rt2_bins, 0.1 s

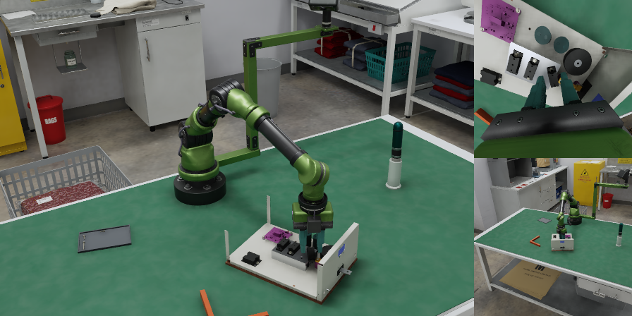R 507 84 73, -5 3 -100, 47 88 0, 31. Camera 1417 -569 905, -79 40 -46, 47 88 -4

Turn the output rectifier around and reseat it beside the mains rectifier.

0 128 128 125 129 127 128 182
